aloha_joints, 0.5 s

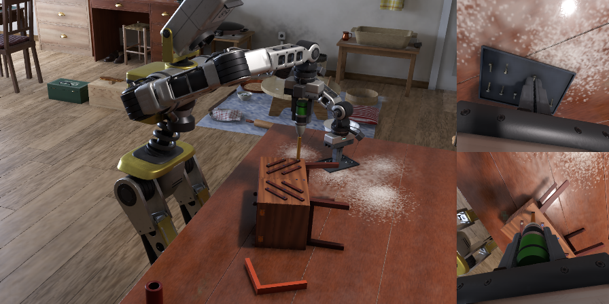R joints 116 -8 -99 68 -61 89 -16, 410 115 300, 1 0 -100, 100 0 1, 37. L joints 76 69 -101 80 -91 65 -13, 432 454 16, 0 0 -100, -43 -90 0, 2. Torso joints 385. Base. Camera 987 -1352 885, -45 79 -41, 86 50 2
[1.333, 1.196, -1.769, 1.401, -1.589, 1.141, -0.231, 0.01, 2.027, -0.148, -1.720, 1.184, -1.072, 1.549, -0.279, 0.33, 0.385, 0.000, 0.000, 0.000]

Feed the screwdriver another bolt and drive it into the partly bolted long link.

[1.333, 1.196, -1.769, 1.401, -1.588, 1.141, -0.231, 0.00, 2.027, -0.149, -1.718, 1.177, -1.068, 1.555, -0.283, 0.00, 0.385, 0.000, 0.000, 0.000]
